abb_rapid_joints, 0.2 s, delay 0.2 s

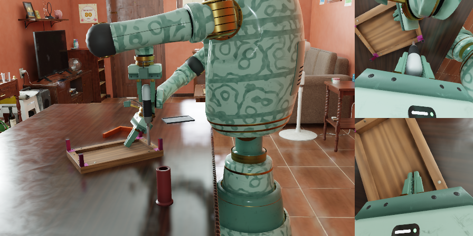R joints 57 12 -97 84 37 -57 -110, 463 64 26, 45 38 -81, 64 -77 -1, 4. L joints 85 37 -91 128 112 -107 51, 345 115 223, 1 -2 -100, -95 -30 0, 32. Torso joints 369. Base. Camera -227 1250 483, 36 -90 -26, -93 -37 -3
T_ROB_R: MoveAbsJ [57.1,11.7,-96.5,83.7,37.4,-56.5,-109.9], vmax, fine, tool0;
T_ROB_R: g_MoveTo 4.3;
T_ROB_L: MoveAbsJ [85.2,37.4,-91.0,127.5,112.4,-106.5,51.4], vmax, fine, tool0;
T_ROB_L: g_MoveTo 32.1;
Set_torso [368.8];
Set_base [0.0,0.0,0.0];

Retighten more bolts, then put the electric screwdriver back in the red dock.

T_ROB_R: MoveAbsJ [57.0,11.5,-96.7,83.3,37.6,-56.1,-110.2], vmax, fine, tool0;
T_ROB_R: g_MoveTo 7.1;
T_ROB_L: MoveAbsJ [85.3,37.5,-90.9,127.5,112.6,-106.5,51.3], vmax, fine, tool0;
T_ROB_L: g_MoveTo 22.6;
Set_base [0.0,-0.1,0.0];
